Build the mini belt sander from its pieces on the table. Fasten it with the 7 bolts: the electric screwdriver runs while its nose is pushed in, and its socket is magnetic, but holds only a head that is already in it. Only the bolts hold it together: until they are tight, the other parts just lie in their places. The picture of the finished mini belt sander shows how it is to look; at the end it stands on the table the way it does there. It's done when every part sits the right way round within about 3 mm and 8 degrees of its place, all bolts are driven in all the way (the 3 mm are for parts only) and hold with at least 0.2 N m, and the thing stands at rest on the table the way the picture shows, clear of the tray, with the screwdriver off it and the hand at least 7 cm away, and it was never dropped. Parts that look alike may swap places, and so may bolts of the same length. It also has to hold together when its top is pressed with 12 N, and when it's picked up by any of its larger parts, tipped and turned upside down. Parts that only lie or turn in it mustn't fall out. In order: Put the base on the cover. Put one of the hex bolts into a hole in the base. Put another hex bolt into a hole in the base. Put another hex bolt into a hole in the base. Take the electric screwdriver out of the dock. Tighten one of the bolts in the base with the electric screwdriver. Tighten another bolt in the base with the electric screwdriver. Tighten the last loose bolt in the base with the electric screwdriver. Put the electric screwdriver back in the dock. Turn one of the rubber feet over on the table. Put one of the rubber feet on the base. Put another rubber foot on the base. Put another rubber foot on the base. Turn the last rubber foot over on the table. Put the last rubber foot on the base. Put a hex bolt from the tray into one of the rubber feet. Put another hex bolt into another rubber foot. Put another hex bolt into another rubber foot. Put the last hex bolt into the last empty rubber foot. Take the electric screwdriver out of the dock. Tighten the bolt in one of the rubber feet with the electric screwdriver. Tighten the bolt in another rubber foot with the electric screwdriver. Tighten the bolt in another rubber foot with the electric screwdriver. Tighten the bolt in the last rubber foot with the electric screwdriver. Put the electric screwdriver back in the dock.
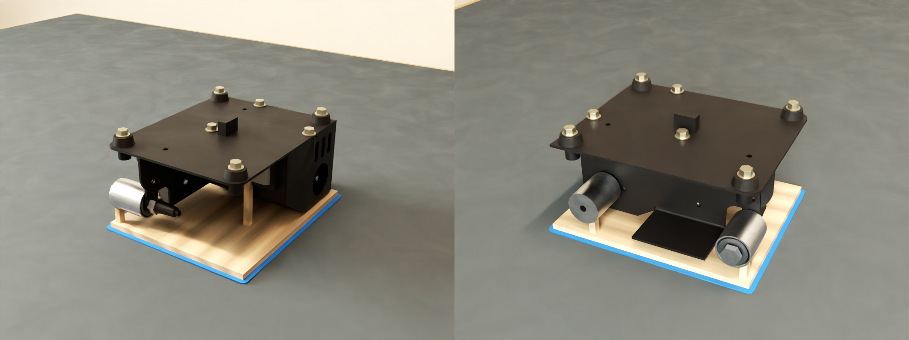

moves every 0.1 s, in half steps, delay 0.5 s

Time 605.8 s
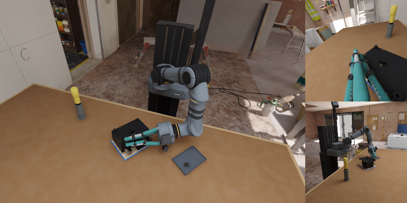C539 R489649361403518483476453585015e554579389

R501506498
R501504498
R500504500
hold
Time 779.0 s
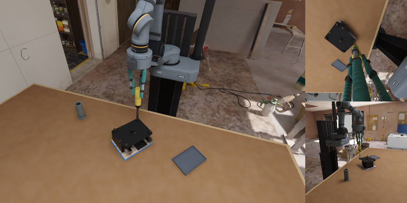C539 R497612403500600499440501580034e511508453

hold
hold
hold
hold
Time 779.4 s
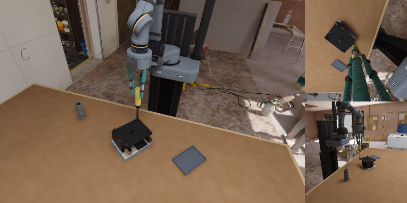C539 R497612403500600499440501580034e511508453

hold
hold
hold
hold
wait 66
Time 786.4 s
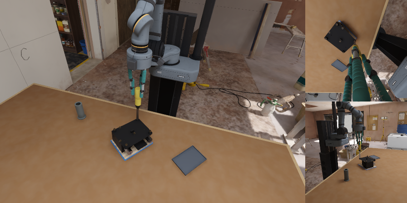C539 R497612403500600499440501580034e511508453

R500502500
R500490500
R506476494
R515462483500502500500
R534458462498504499500
R552468443500504500500
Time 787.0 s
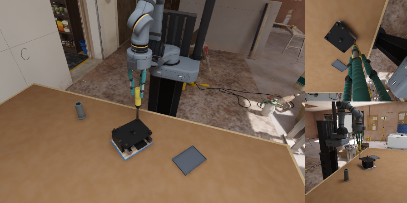C539 R497612403500600499440501580034e511508453

R557482431500504500500
R551492433500504500500
R540496447498504499500
R531496458497504501500
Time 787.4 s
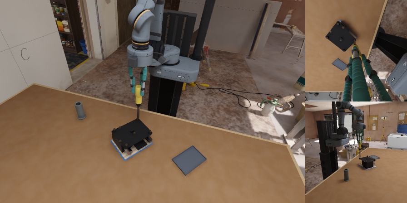C539 R498607402500600499440500580034e512508454

R522500474
R512506488
R502508497
hold
